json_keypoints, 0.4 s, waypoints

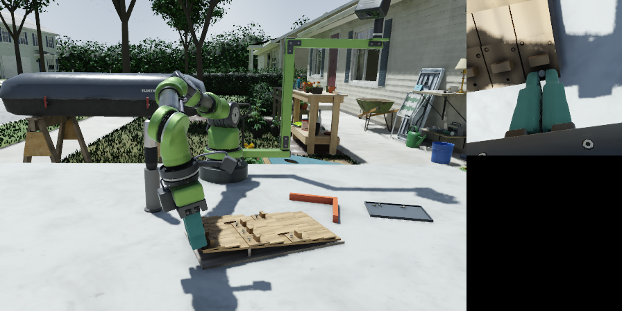R 566 -46 52, -7 20 -98, 95 32 0, 6. Camera 1157 4 359, -97 2 -24, 2 100 1
{"arm": {"points": [574.6, -70.2, 169.6, 554.0, -50.7, 52.3, 579.0, -42.2, 52.3]}}

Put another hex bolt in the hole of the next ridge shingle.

{"arm": {"points": [574.6, -70.5, 169.8, 547.3, -53.8, 52.3, 586.6, -40.5, 52.4]}}
